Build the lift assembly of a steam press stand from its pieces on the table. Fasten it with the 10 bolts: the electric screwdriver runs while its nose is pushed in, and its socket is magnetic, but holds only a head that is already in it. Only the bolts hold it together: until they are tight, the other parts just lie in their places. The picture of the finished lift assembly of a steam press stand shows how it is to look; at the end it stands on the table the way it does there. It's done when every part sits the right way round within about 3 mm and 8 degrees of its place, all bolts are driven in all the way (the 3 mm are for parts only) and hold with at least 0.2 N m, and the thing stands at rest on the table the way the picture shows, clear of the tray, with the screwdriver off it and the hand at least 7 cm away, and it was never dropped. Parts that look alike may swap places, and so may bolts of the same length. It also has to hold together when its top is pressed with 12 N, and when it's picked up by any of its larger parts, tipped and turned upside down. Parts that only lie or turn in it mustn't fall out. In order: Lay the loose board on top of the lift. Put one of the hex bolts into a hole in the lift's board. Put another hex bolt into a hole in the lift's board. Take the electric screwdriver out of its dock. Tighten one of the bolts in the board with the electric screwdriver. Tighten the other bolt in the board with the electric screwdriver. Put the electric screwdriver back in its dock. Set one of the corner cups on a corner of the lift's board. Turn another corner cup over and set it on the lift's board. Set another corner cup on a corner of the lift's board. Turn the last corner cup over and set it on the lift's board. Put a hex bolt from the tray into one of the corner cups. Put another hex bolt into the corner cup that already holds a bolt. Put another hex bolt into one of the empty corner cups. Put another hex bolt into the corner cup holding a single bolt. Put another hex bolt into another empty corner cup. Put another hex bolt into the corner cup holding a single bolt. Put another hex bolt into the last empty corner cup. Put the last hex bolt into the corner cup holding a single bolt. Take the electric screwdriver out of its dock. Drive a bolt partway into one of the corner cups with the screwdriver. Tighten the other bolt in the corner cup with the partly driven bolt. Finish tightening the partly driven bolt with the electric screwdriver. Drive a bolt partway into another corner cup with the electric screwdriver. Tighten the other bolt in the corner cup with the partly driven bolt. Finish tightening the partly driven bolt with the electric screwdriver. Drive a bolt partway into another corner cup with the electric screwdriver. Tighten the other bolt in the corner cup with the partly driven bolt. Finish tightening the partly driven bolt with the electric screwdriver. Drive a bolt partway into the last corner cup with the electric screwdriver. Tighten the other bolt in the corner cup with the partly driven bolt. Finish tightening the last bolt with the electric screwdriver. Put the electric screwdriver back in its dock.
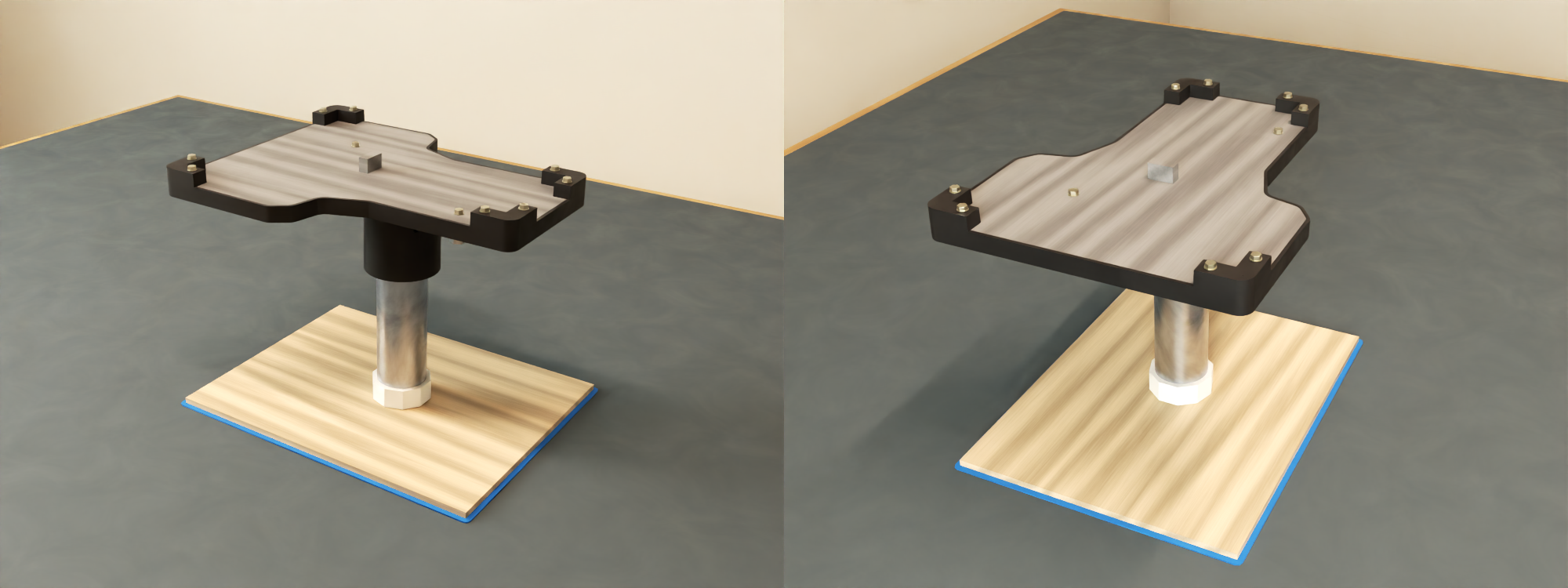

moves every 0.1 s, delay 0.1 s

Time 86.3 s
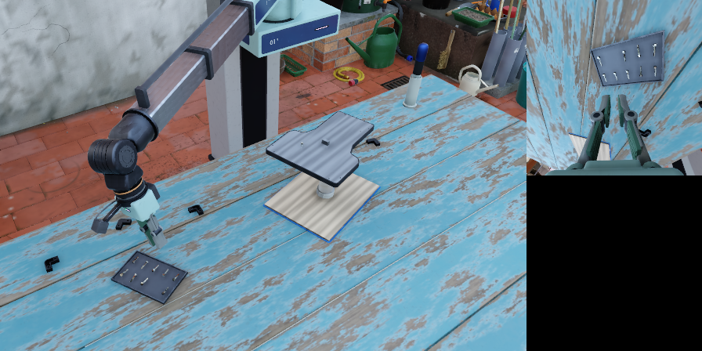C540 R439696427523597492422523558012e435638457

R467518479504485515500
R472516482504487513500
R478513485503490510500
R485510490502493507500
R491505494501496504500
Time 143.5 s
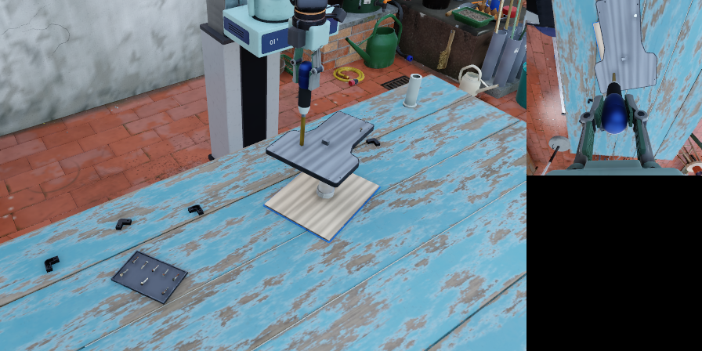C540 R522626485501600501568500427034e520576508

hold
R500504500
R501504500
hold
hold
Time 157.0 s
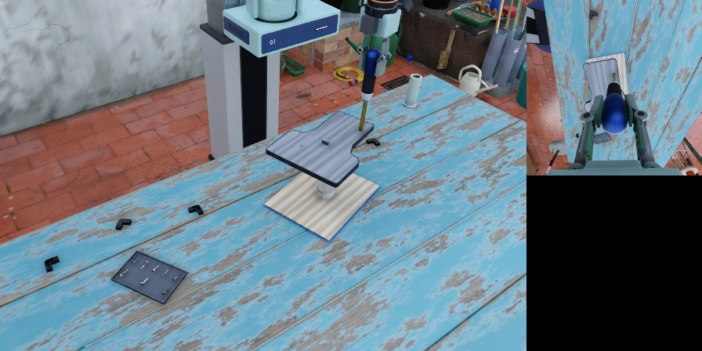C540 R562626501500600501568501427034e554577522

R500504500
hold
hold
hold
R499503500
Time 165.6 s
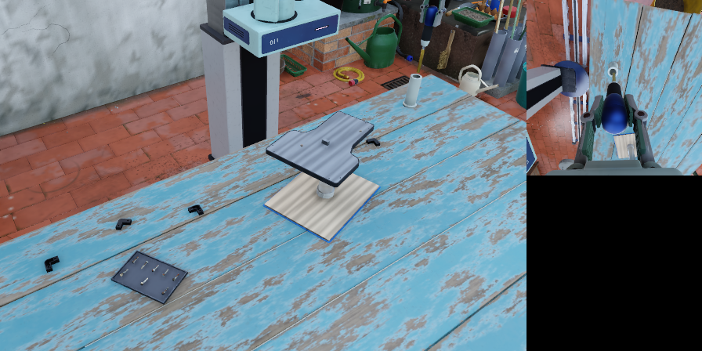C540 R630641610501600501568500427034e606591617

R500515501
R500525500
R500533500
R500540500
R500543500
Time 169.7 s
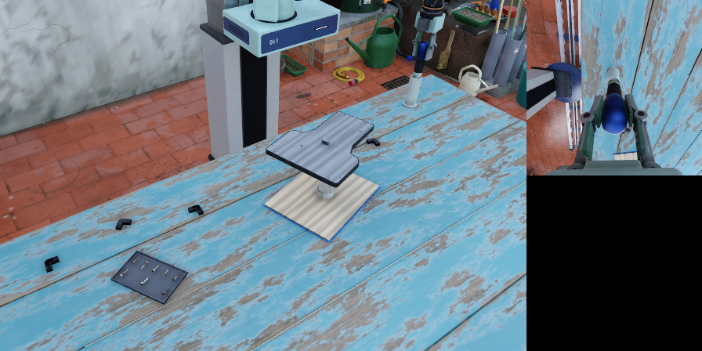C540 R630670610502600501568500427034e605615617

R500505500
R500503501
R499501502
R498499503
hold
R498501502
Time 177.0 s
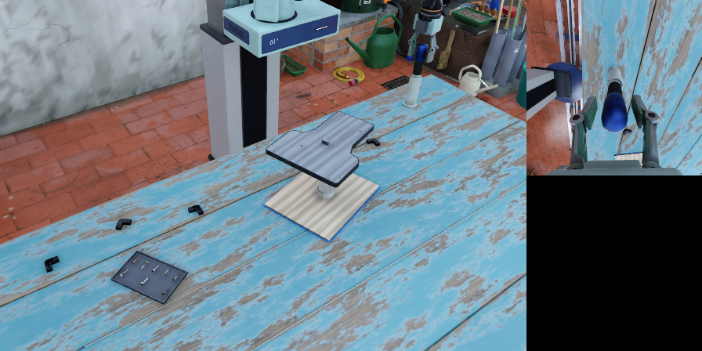C540 R629672611501600501568500427056e605616618

R500488500
R499478500
R499468501500501500500
R498462498500503499500
R496462492500506499500
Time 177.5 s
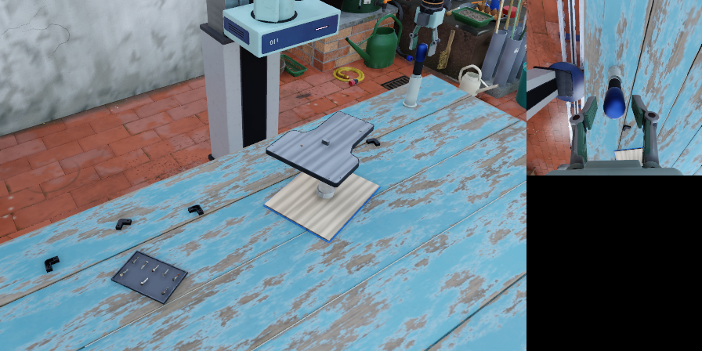C540 R629664611501600501568500427056e605610618

R492470485500510498500
R489480480500514498500
R486491476499518497500
R485498474499520497500
R484503472499522497470
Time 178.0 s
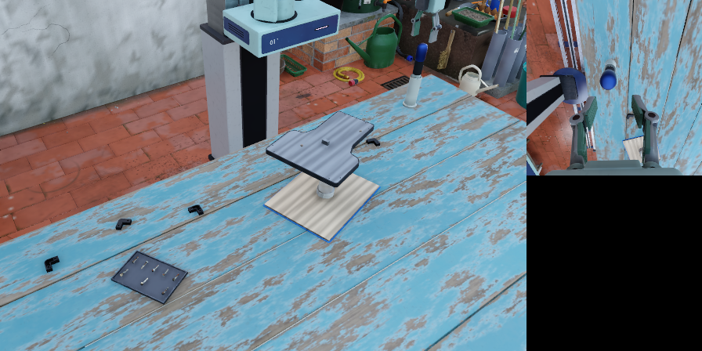C540 R625652605504600500555498416056e600600614

R483507471500523498500
R483513471500523498500
R485518473501522499500
R486522474501522500500
R485524475501523501500
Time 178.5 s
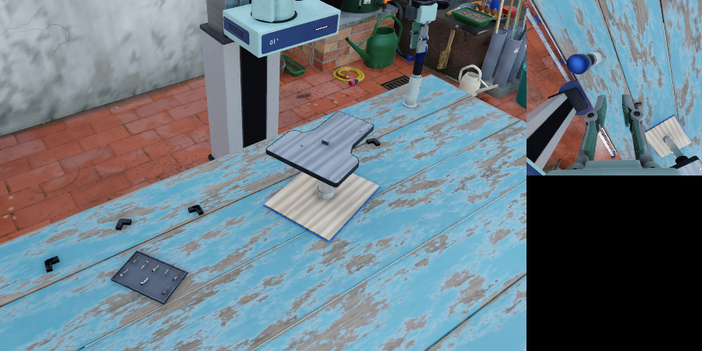C540 R618656592508600498522496402026e592604605

R485526476501523502500
R485527476501523501500
R486526476502522501500
R486525476502522501500
R487525476501523502500
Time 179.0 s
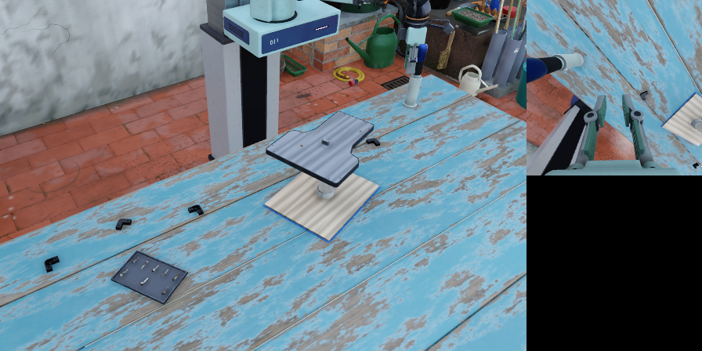C540 R611668581506600498485499401026e587613596

R487526476501523502500
R487526476501523501500
R487527475501523501500
R486527474501522501500
R485525472501522501500
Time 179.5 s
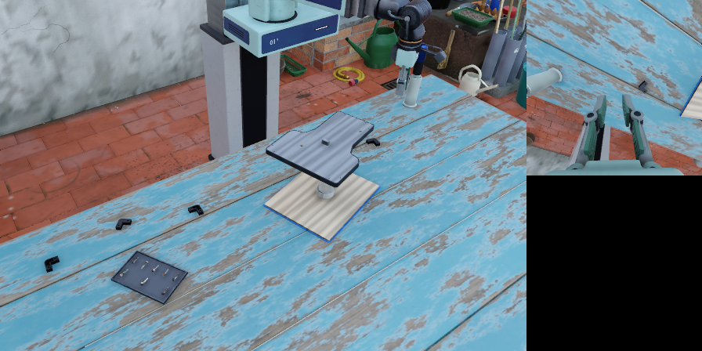C540 R606681570503600499451501413026e584623586

R483525473501523501500
R483525475501523501500
R484527476501523501500
R485527475500522501500
R486526475500522501500
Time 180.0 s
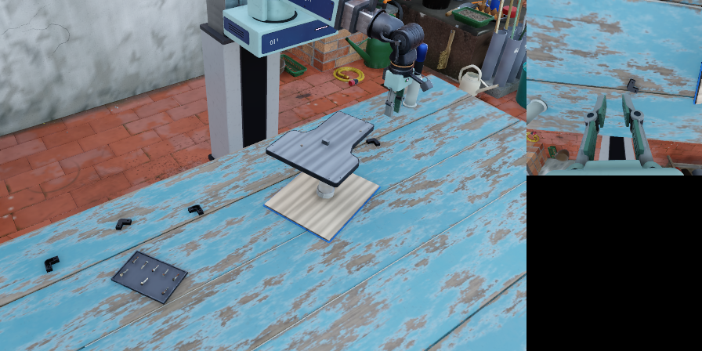C540 R598693558502600501423502436026e580633575

R485524477500521501500
R486521480500518501500
R489517485500514501500
R493511490500509500500
R497506495500505500500
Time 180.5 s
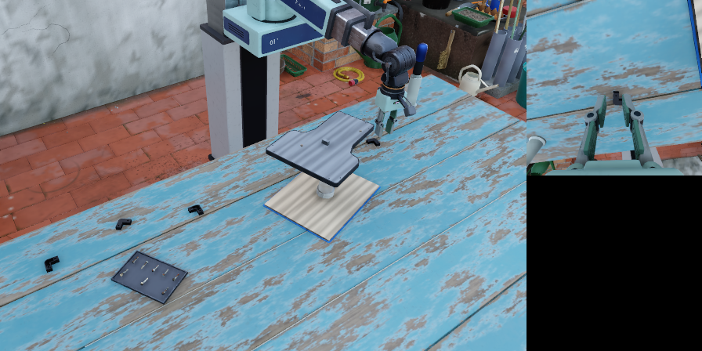C540 R592703547501600501407501463026e576642566

hold
hold
R500500500
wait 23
R500500500500500500503
R500501501500500500503
R500503502500500500503
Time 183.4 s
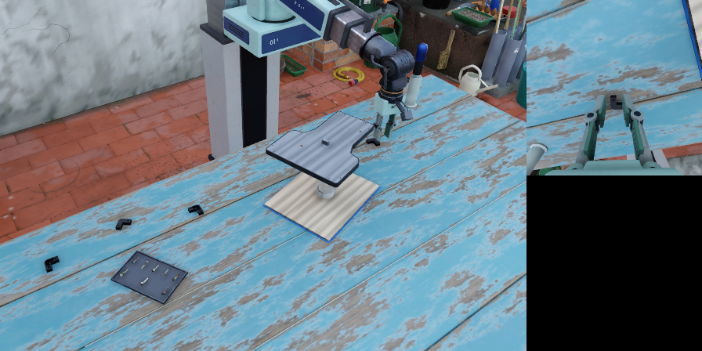C540 R591705546501600501406501467026e576643565

R499507506500500500503
R499511508500500500495
R498516510
R498518510
R497517508500501500500
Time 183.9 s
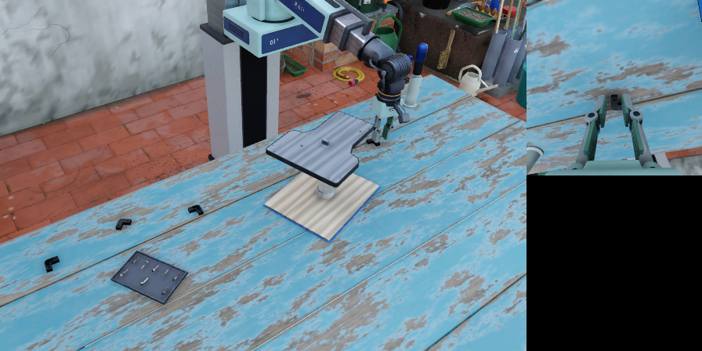C540 R591710549501600501406501467024e575646567

R498514504
R499510502
R500506501
R500503501
hold
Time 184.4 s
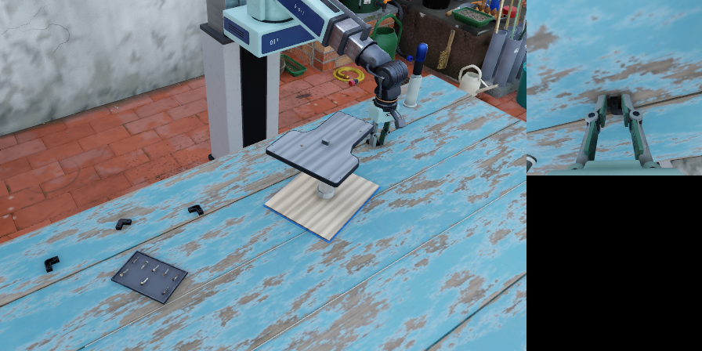C540 R590715551501600500405501468024e574651569

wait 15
R500500500500500500476
hold
hold
hold
hold
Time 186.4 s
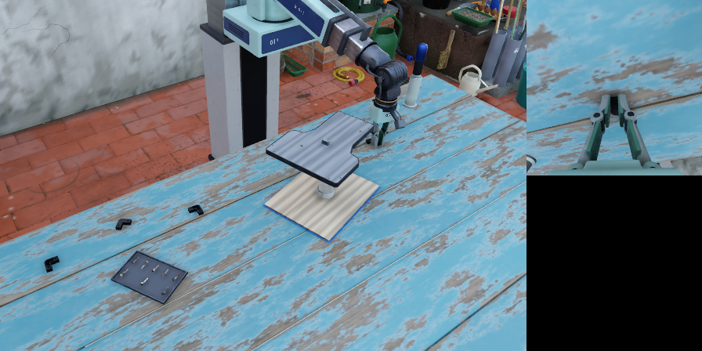C540 R590715551501600501405501468012e574651569

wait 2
R500497499
R500492499
R499484495500503500500
R498476491500506500500
R495469483499510499500
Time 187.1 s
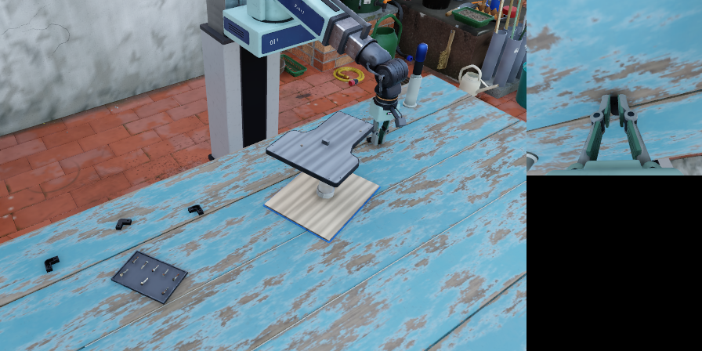C540 R590712550501600500405501468012e574649569

R493463477499514499500
R489460472499519499500
R486459469499521499500
R483458468498523499500
R483457468498523499500
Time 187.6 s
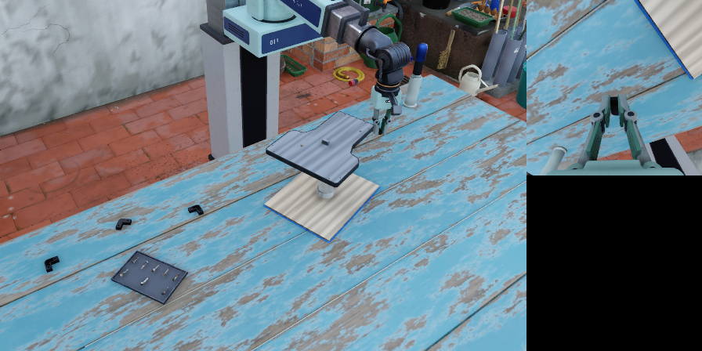C540 R586696540502600499400502492012e571635561

R483456467499523499500
R484456464499523499500
R484456463499523499500
R483456464499523500500
R482461463501523500500
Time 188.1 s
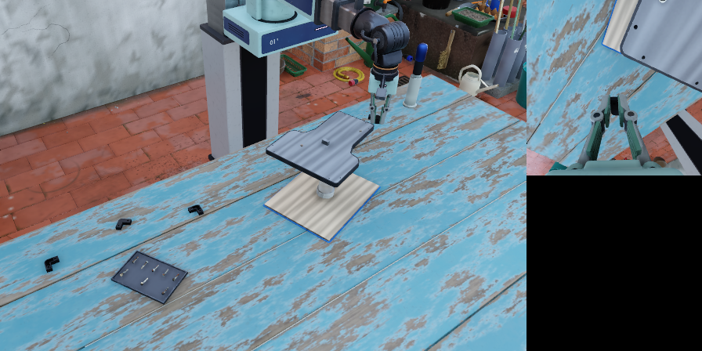C540 R579675524503600496404504528012e565619548

R482468461502523501500
R483479462503520501500
R484489466503517501500
R487499475502512501500
R491506484501508501500
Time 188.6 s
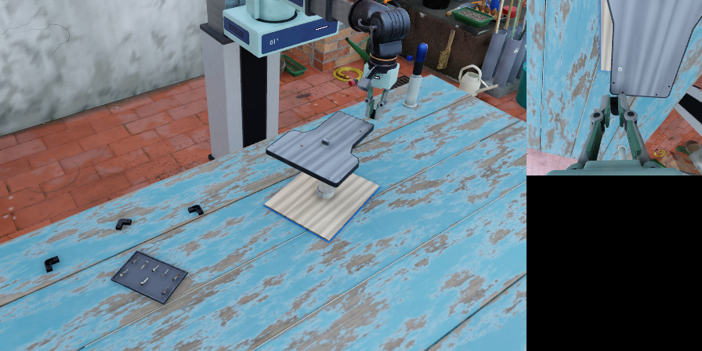C540 R571662507502600498418502558012e560608531

R496510492501504501500
R498510497
R499507499
hold
hold
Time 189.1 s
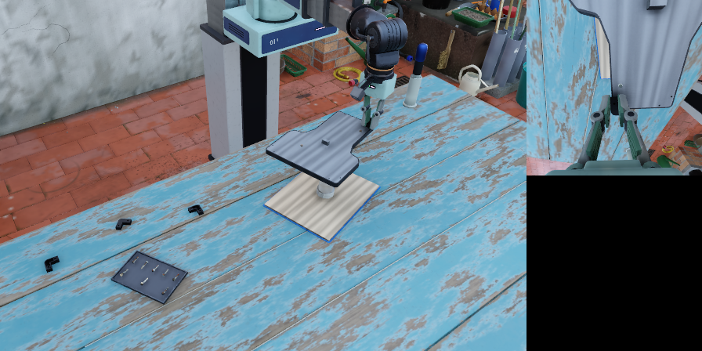C540 R568665503500600500423500564012e558610526

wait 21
R500501501
R500504501499500500500
R500505501
R500504501
R500502500
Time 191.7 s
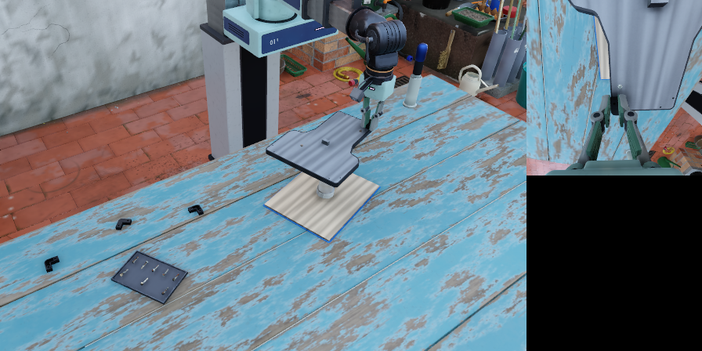C540 R568667503501600499423501564012e558611527

R499502500
hold
hold
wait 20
R500502500499500500514
R500502500499500500511
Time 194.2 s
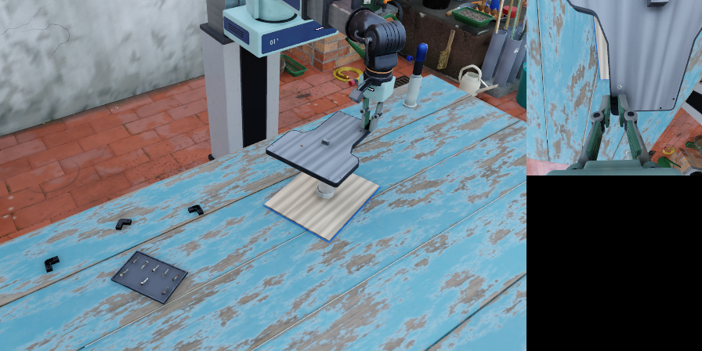C540 R568667503501600499423501564012e558612527

hold
hold
R500500500
R500499500
R500498500
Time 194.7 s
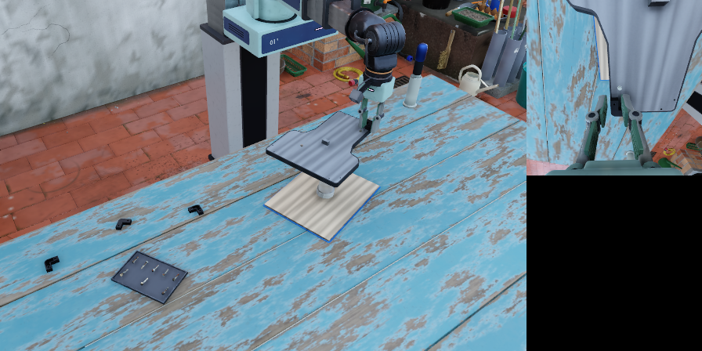C540 R568668503501600498423501564023e558612527

R500496501
R500494501
R501491501
R501489500
R501488500
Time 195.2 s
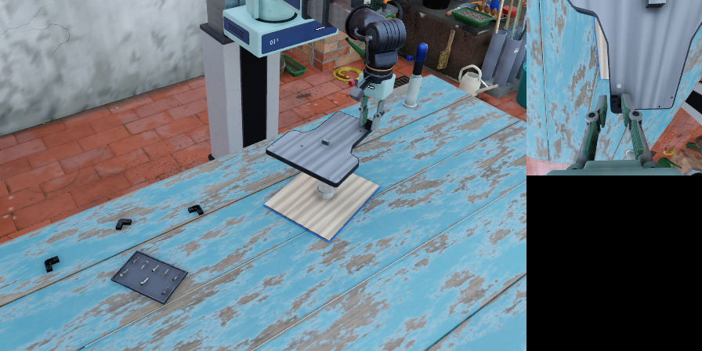C540 R568666503501600498423501564023e558611528

R500490500
R500493500
hold
hold
hold
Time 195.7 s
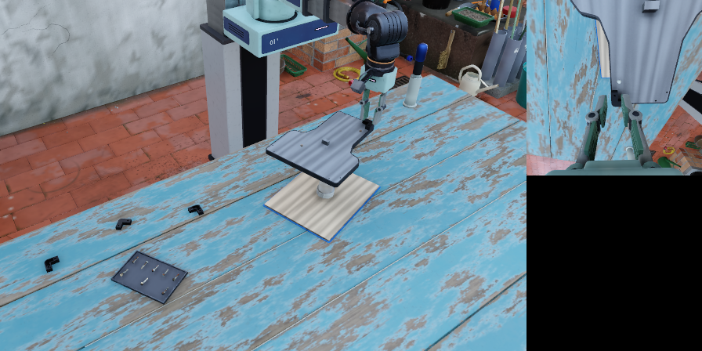C540 R568662503501600498423502564023e558607528

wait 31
R500499500
R500498500
R500494500
R501489500
R501486500
R500486500
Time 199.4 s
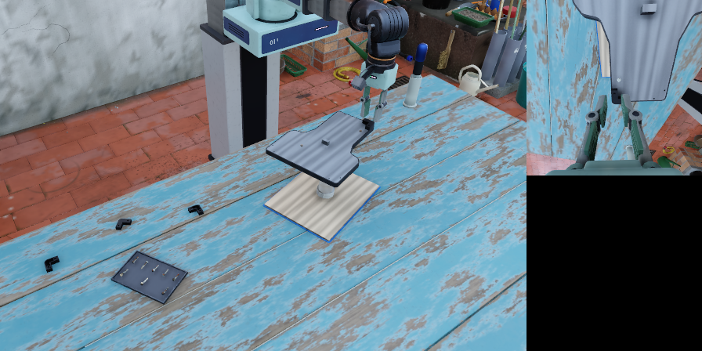C540 R569659503501600498423502564023e558605528

R500490500
R500494500
hold
hold
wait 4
B500497500
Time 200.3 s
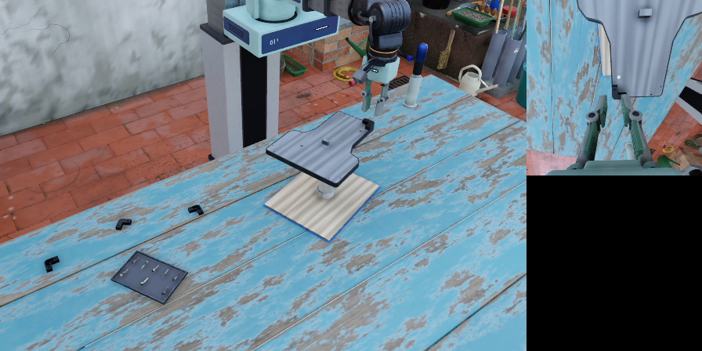C540 R569655503501600498423501564023e559602527

B500487500
R499500499 B500472500
B500458500
B500449499
B500443499
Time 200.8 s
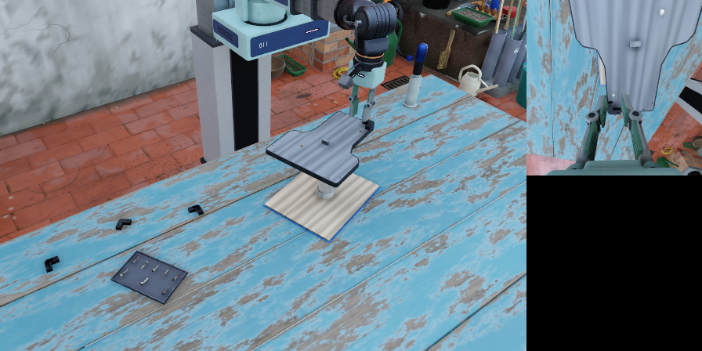C540 R557655496500600498423501564023e550602521

B500441500
B500442500
B500448500
B500457500
B500469499
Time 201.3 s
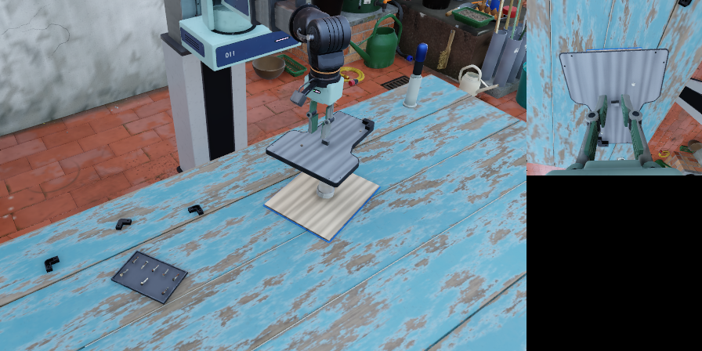C540 R531655478501600498423502564023e523602504

B500483499
hold
hold
hold
hold
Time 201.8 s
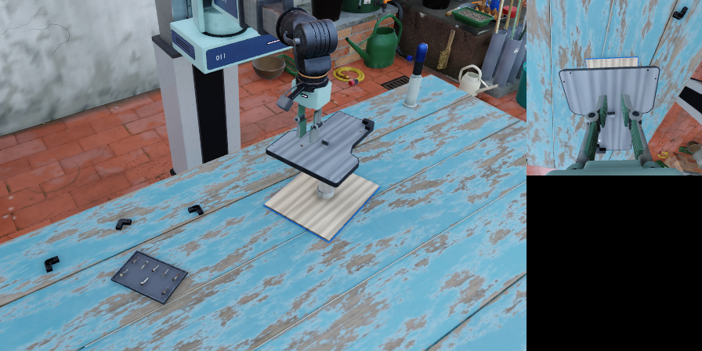C540 R526655475501600498423501564023e516602499

hold
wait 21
R500500500500500500503
hold
R499500500500499500500
R496500500500497500500
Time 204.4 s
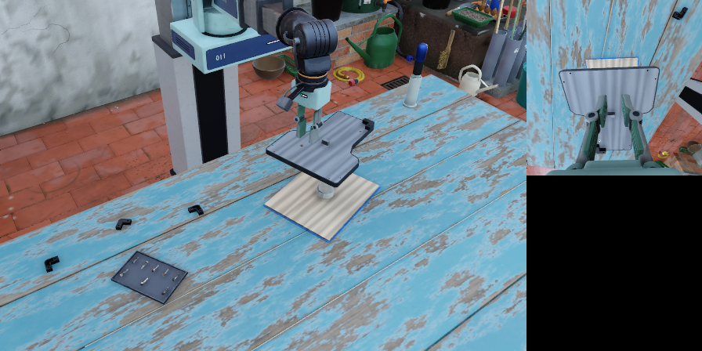C540 R526655475501600498423501564027e516602499

R493501500500494500500
R489502500500490499500
R485503500500486499500
R481504500499482499500
R477505501499479499500
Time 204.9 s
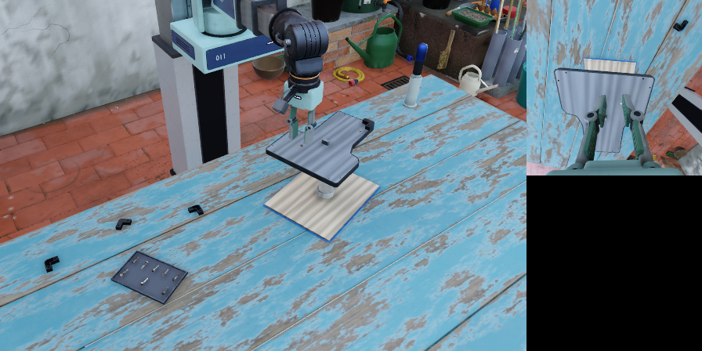C540 R521656475502600498415502552026e512602499

R475505501499478499500
R474506500499477499500
R474506500499477499500
R475506500499477499500
R475506501499478499500
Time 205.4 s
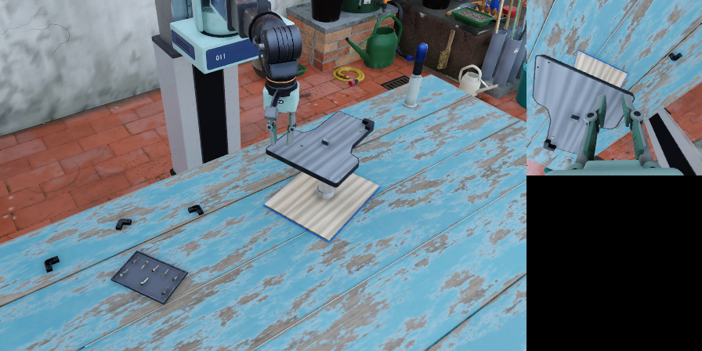C540 R510659476504600498402505519026e501605500

R476506501498478500500
R476505501498477500500
R476505500498477500500
R476506500498477499500
R476507501498478499500
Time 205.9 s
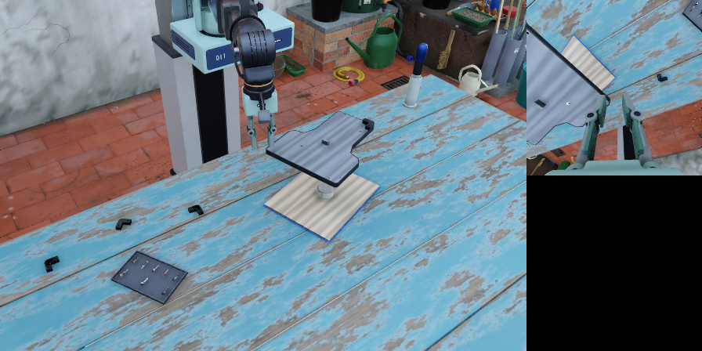C540 R498661476506600497402506482026e491607502

R478509502499478500500
R480512501499477500500
R482516500500477500500
R484518499500477499500
R484519499500478499500
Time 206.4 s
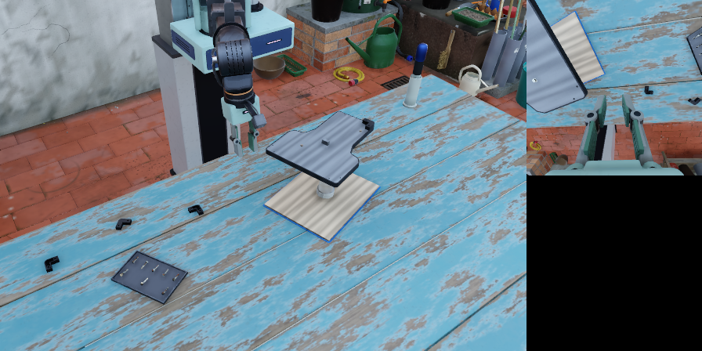C540 R488667477508600499415507448026e481611502

R484518500500478499500
R484519501500477499500
R484519501500477499500
R484519501500477499500
R483518501499478499500
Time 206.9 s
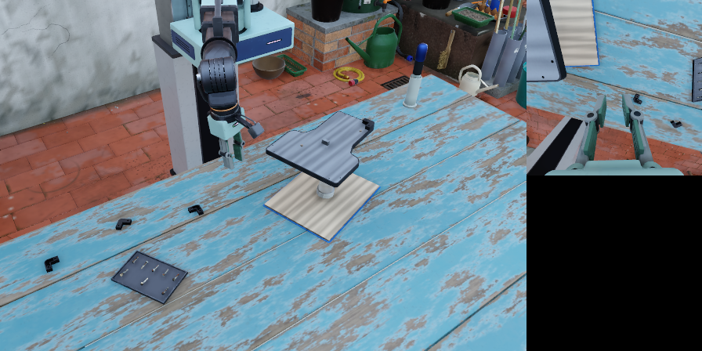C540 R481676477510599502439508421026e474618500

R482517501499478498500
R483518500499477498500
R483518499499477498500
R484518499499477498500
R484519500499478497500
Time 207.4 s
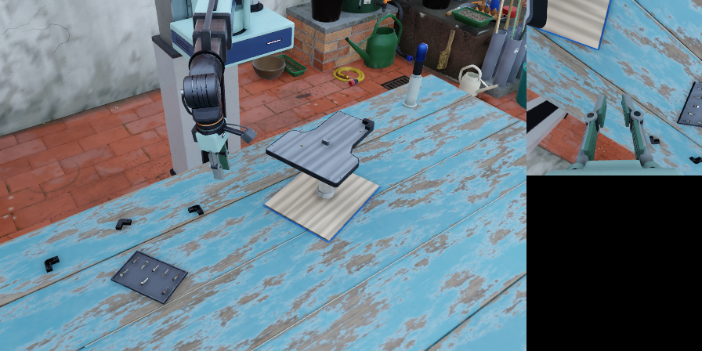C540 R473684477512599505471509405026e467626499

R484520501499478497500
R485521501498478497500
R484520500498478497500
R484520500498478497500
R484520500498478497500
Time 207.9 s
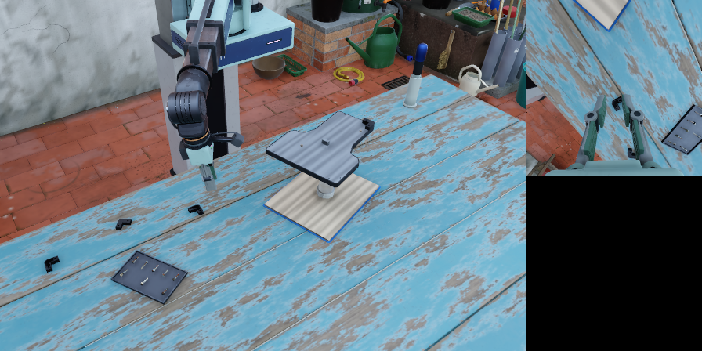C540 R465693477515599508507507400026e459634498

R485519501497478497500
R486518502497479497500
R487515502498483497500
R490511501499487498500
R494507500499492498500
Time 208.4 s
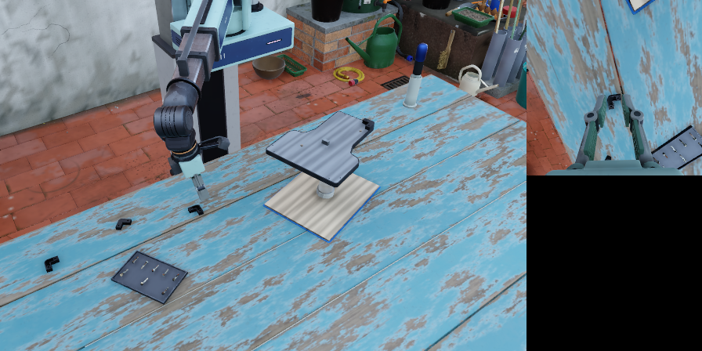C540 R458701477518598509538502407026e452641497

R497503500499496499500
R498501500
R499500500500499500500
hold
R500500500
